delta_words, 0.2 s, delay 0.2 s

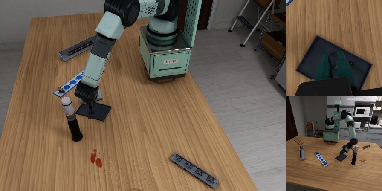R -230 794 783, -11 81 58, 94 -10 32, 13. Camera 859, 1 70 72, 100 -2 0

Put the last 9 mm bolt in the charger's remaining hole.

R right 2 up 1 near 11 cw 6 tipleft 6
